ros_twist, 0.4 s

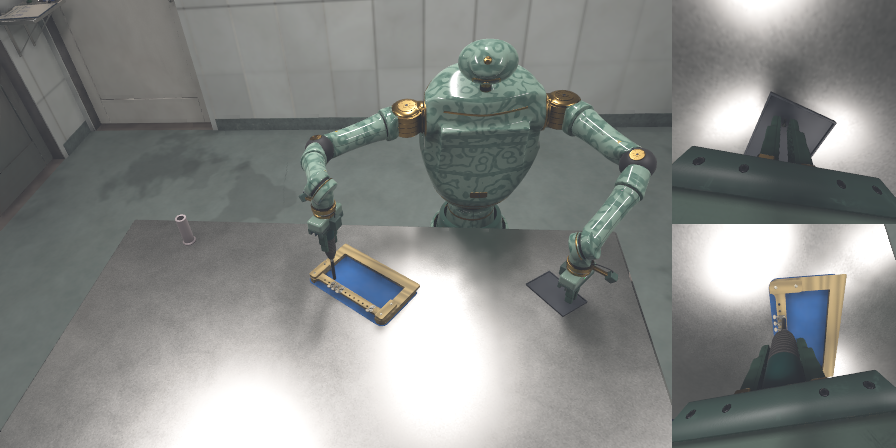R 527 -479 198, 0 0 -100, -88 48 0, 35. L 585 217 16, 0 1 -100, 71 -70 -1, 11. Base. Camera 1646 -253 1282, -74 -13 -66, -8 99 -11

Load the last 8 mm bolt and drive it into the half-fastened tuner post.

right_twist: {linear: {x: 0.000, y: 0.000, z: 0.000}, angular: {x: 0.00, y: 0.00, z: 0.00}}
right_gripper: {position: 0.025}
left_twist: {linear: {x: 0.014, y: 0.017, z: -0.001}, angular: {x: 0.00, y: 0.00, z: 0.00}}
left_gripper: {position: 0.011}
cmd_vel: {linear: {x: 0.000, y: 0.000}, angular: {z: 0.000}}
